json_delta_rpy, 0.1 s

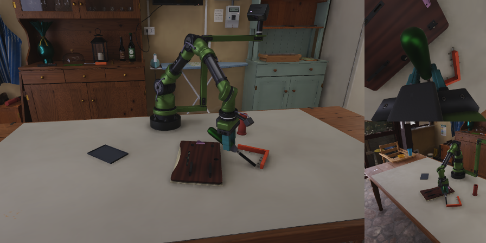R 419 219 69, -12 13 -98, -71 68 18, 32. Camera 1257 -93 507, -92 14 -36, 15 99 0

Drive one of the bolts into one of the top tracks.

{"arm": {"position": {"x": -0.3, "y": 0.3, "z": 0.0}, "rotation": {"roll": -1.5, "pitch": -1.2, "yaw": 0.6}, "grip": 0.24}}
